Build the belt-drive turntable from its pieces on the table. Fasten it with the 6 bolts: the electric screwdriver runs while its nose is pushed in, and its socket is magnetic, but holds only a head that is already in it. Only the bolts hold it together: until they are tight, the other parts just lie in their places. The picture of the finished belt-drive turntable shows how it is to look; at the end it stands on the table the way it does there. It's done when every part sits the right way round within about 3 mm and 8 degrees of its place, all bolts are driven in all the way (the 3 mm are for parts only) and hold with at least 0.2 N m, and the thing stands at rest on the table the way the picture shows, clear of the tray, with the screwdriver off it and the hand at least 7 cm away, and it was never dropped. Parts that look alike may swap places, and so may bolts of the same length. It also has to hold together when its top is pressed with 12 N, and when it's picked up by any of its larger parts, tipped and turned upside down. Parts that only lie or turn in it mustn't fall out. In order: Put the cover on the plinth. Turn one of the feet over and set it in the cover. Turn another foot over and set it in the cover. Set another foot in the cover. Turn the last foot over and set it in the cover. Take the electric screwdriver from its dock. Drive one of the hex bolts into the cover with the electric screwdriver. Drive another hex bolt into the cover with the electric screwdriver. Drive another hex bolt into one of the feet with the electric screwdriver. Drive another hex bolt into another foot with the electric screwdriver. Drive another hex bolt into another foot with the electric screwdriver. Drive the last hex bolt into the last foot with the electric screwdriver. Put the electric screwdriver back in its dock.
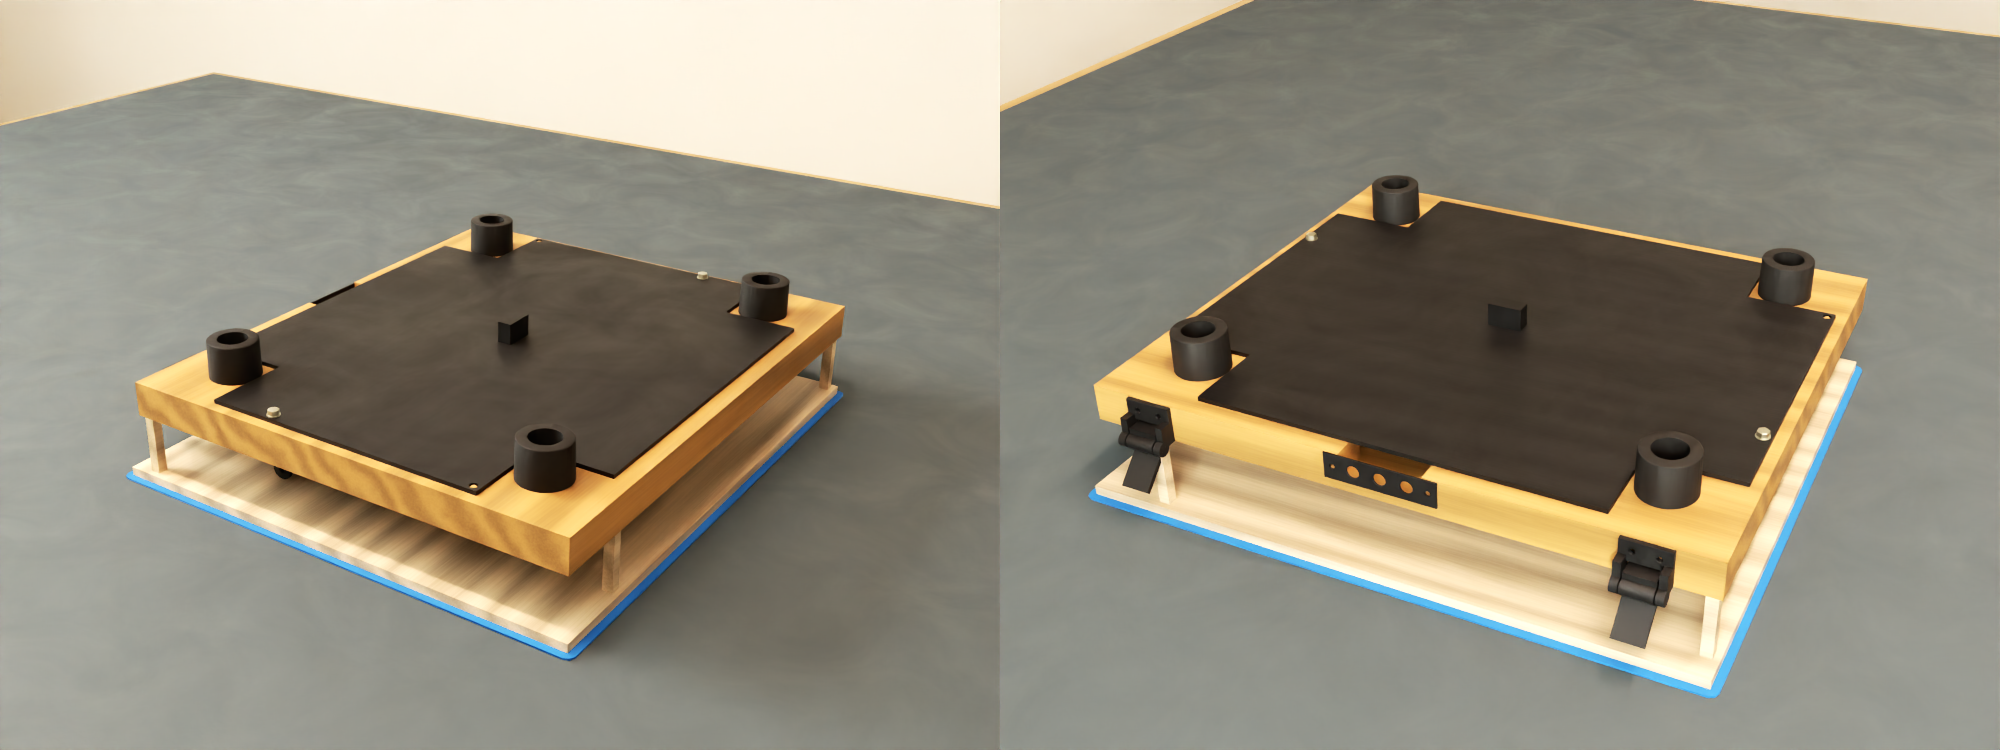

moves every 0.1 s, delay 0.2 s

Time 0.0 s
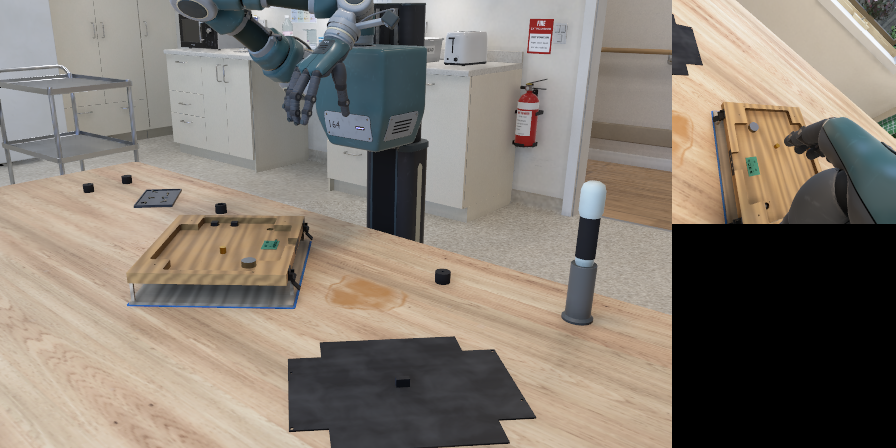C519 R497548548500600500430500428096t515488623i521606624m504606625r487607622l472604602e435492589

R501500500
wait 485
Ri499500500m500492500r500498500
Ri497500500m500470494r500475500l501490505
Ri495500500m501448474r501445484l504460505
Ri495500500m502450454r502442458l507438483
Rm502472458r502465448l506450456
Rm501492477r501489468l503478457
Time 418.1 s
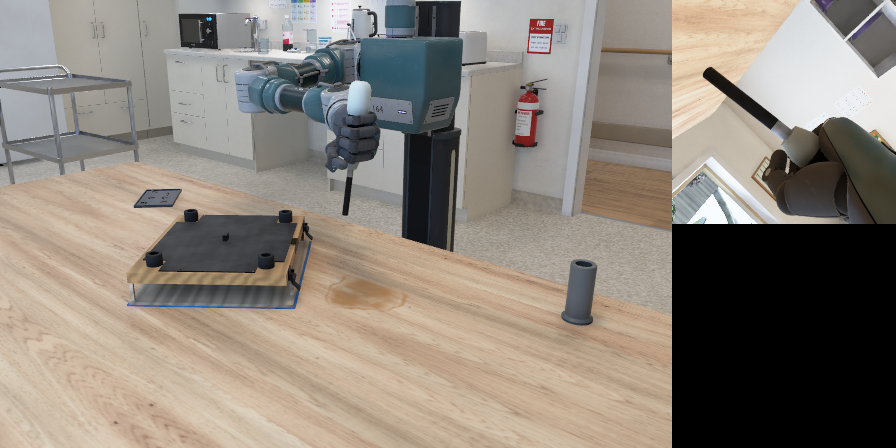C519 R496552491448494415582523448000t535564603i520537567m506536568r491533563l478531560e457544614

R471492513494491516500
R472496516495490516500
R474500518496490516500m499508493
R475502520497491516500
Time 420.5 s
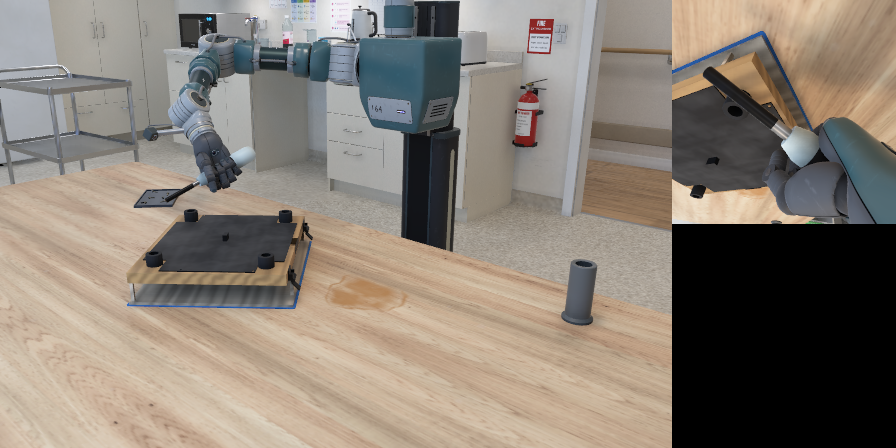C519 R441588574549516414509597523000t535564603i520538567m505536568r491533563l478531560e428529686

R484517545512494509500
R485515546512495508500
R486515547512495508500
R487514549512495507500
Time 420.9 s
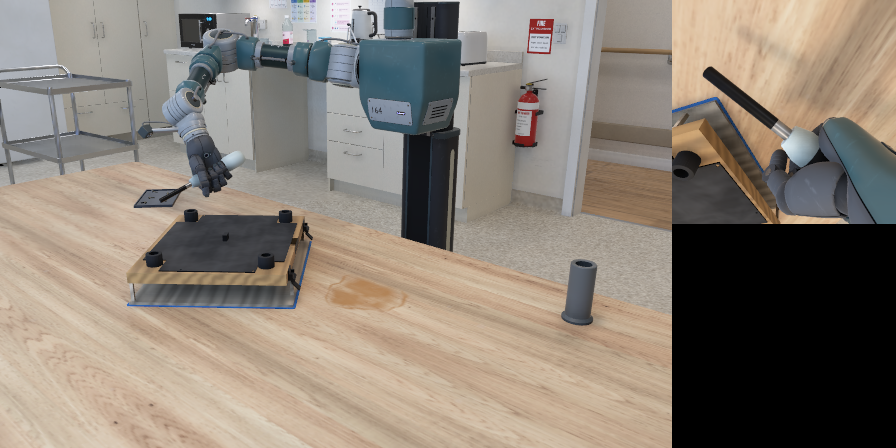C519 R435597595553535422496592538000t535564603i520538567m505536568r491533563l478531560e430527696

R489513549512495507500
R491512548513496506500e507508526
R491511547513496506500
R491512547513496505500
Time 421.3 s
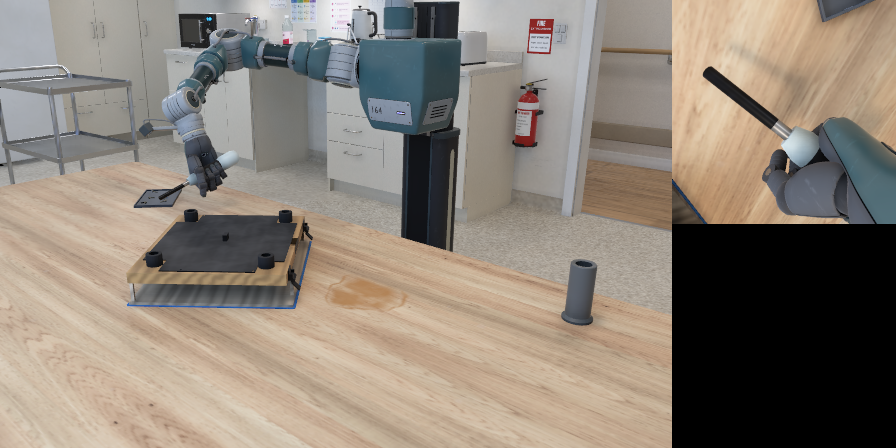C519 R431602613554550432486585551000t535564603i520538567m505536568r491533563l478531560e433529708

R492512547513496505500i501509490
R494511546513497504500
R495510542512497503500
R496508535511498503500
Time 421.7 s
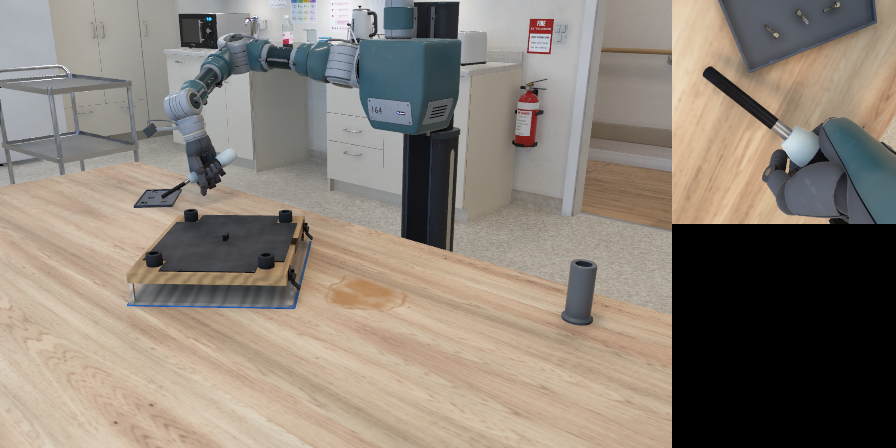C519 R427608634554564445478574564000t535564603i520538567m505536568r491533563l478531560e437531718

R496506526508499503500l499508488
R497503516505499502500
hold
R501499501
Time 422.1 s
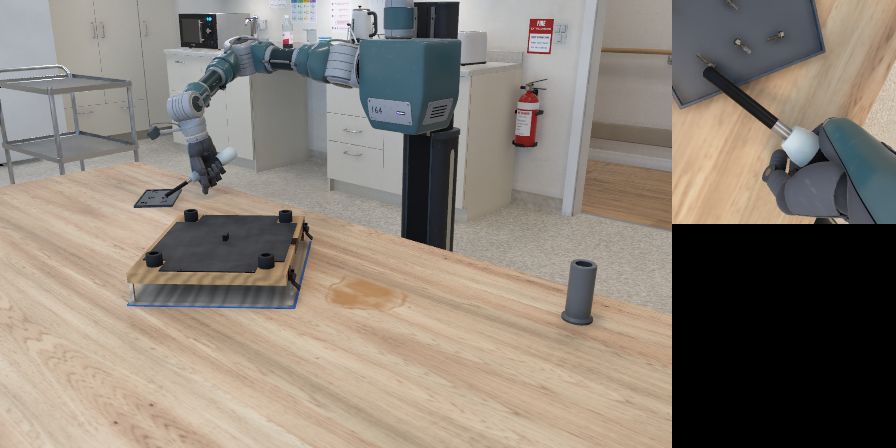C519 R426612647553571454474566571000t535564603i520538567m505536568r491533563l478531560e440533722

hold
Rl500509488
hold
R501498500501500501500
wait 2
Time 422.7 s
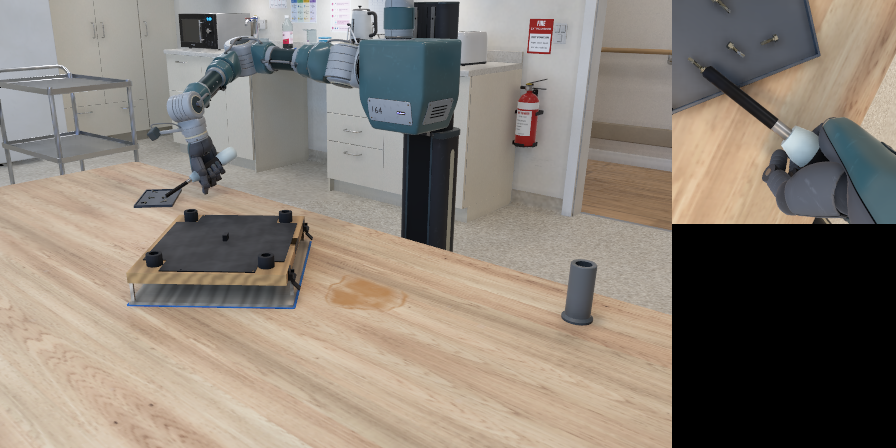C519 R426612647553571454474565571000t535564603i520538567m505536568r491533563l478531560e440533722

R501499500
hold
hold
hold
hold
hold
hold
Ri501508489
hold
Rm500508493
hold
hold
Rl500509488
hold
hold
hold
Rr499509492l501508488
Rl500508488
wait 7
Ri500509490
hold
hold
hold
hold
hold
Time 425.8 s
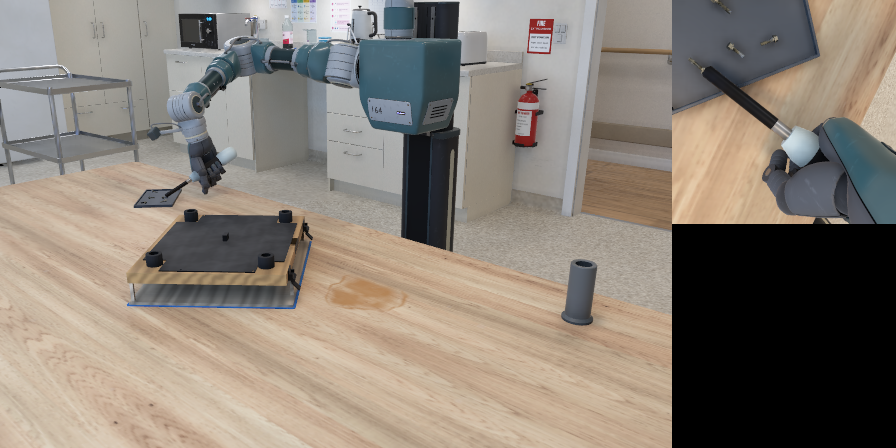C519 R426612647553572454474565572000t535564603i520538567m505536568r491533563l478531560e440533722

hold
hold
hold
hold
hold
hold
hold
hold
hold
hold
Ri501508489
hold
hold
hold
hold
hold
hold
Rm499508493
hold
hold
hold
hold
hold
hold
Rm500508493
hold
hold
Ri501509490
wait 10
R501500500
R502503501
R503506501500500500500
R503506501l500508489
R501503499
R498501498i500508490m500508493
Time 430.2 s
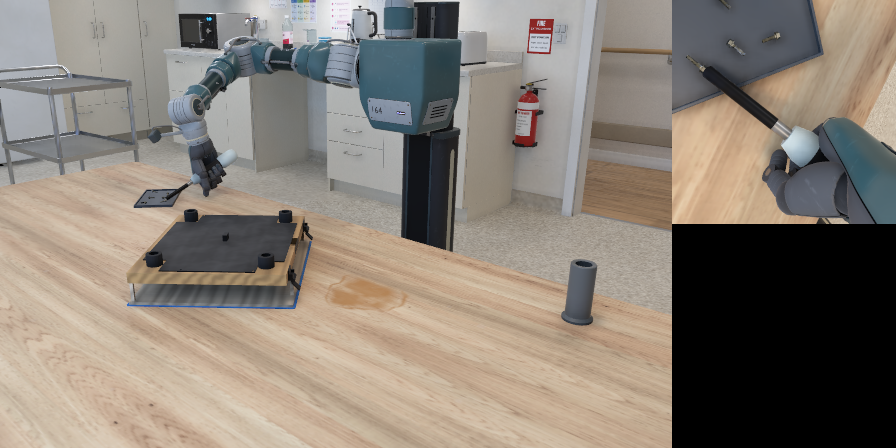C519 R426615647553571454474565571000t535564603i520538567m505536568r491533563l478531560e440533722

R495500496
R493499495
R492498493
R492498493
